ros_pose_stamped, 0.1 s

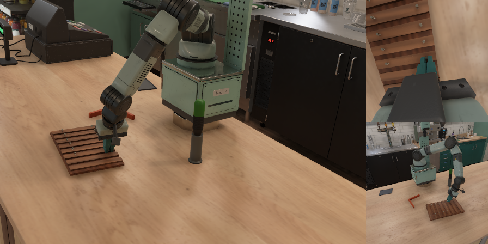R 439 88 34, -6 -38 -92, -99 15 0, 6. Camera 1018 1282 736, -54 -73 -41, -82 57 6
pose: {position: {x: 0.4387, y: 0.0878, z: 0.0336}, orientation: {x: 0.639, y: -0.744, z: 0.128, w: 0.150}}
gripper: {position: 0.0060}

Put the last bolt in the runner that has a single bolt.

pose: {position: {x: 0.4387, y: 0.0878, z: 0.0321}, orientation: {x: 0.639, y: -0.744, z: 0.128, w: 0.150}}
gripper: {position: 0.0000}
